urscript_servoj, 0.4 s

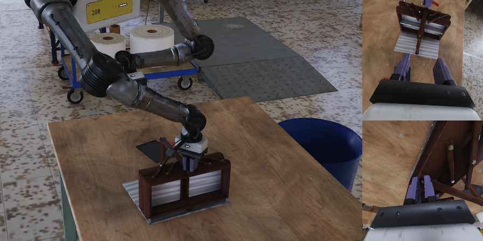R joints 64 13 -107 67 74 -60 -42, 529 -59 185, 0 0 -100, -97 -24 0, 12. L joints 23 31 -118 128 -53 -96 -88, 168 61 269, 82 -26 -50, -31 -95 0, 54. Torso joints 599. Base. Camera 1549 -1257 1174, -59 66 -46, 74 67 2
servoj([1.1236, 0.2282, -1.8734, 1.1624, 1.2830, -1.0490, -0.7366]) # right
rq_move(222) # right
servoj([0.3962, 0.5462, -2.0662, 2.2383, -0.9322, -1.6696, -1.5285]) # left
rq_move(108) # left
set_torso([0.599])
set_base([0.000, 0.000, 0.0000])

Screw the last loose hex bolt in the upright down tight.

servoj([1.1560, 0.2546, -1.8995, 1.3049, 1.2504, -1.0696, -0.8609]) # right
rq_move(206) # right
servoj([0.3960, 0.5468, -2.0670, 2.2387, -0.9332, -1.6696, -1.5279]) # left
set_base([0.000, 0.000, -0.0003])
